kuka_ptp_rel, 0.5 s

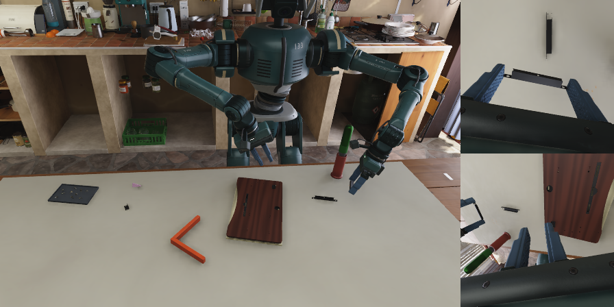R joints 102 45 -113 103 -65 52 50, 459 -108 972, 0 47 -88, -5 -88 -47, 23. L joints 78 54 -101 94 -79 57 -86, 467 216 857, 0 -37 -93, -88 45 -18, 93. Torso joints 421. Base. Camera 1274 -316 1543, -83 10 -55, 10 99 2

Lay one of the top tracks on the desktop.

R: PTP_REL {A1 -9.68, A2 -9.26, A3 2.90, A4 -8.90, A5 1.17, A6 -7.29, A7 -5.12}
L: PTP_REL {A1 -5.94, A2 -7.47, A3 5.48, A4 -2.79, A5 9.32, A6 -8.09, A7 9.80}
L: GRIP(86.7)
SET_torso({t1 10.0})
